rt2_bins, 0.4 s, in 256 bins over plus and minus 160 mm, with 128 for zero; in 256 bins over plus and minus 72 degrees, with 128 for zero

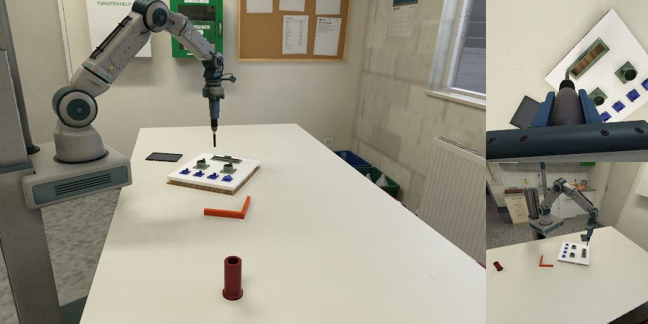R 633 68 224, 2 0 -100, -18 -98 0, 34. Base. Camera -253 -1186 569, 60 72 -34, 77 -64 2

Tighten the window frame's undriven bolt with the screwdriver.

0 127 128 122 128 128 128 254 128 128 128
